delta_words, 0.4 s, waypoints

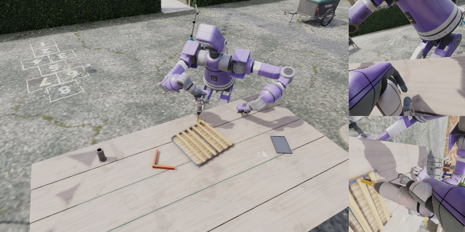R 180 867 1111, 31 64 -70, 76 28 59, 0, tips 71 93 79, 21 36 83, 4 38 72, -12 43 47. L 499 1034 1259, 18 95 25, 81 0 -59, 5, tips 18 -33 107, 18 -61 108, 6 -43 74, -10 -40 66. Base. Camera 1063, -1 64 76, 100 1 0

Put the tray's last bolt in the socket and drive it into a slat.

R up 1 tipaway 0t494503502i500498493m501501493r499503499 L right 0 close 1t500499500i500500500m500500500r500500500
